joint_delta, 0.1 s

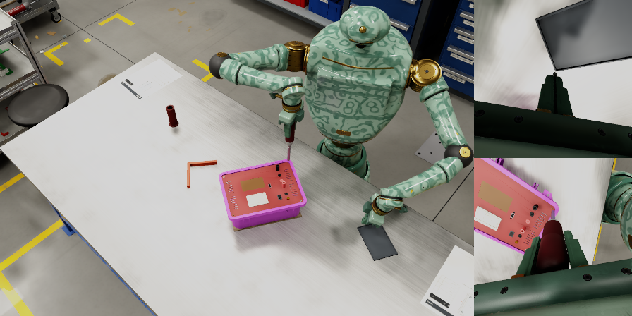R joints 116 52 -94 136 141 -109 42, 333 -189 309, 0 0 -100, -97 24 0, 35. L joints 65 36 -75 87 106 -89 -15, 488 150 64, -8 -28 -96, 100 3 -9, 2. Torso joints 326. Base. Camera 1463 47 1521, -60 -24 -76, -31 95 -6

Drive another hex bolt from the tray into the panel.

R502500500500502499500488 L491504504506504547659498 B500500500
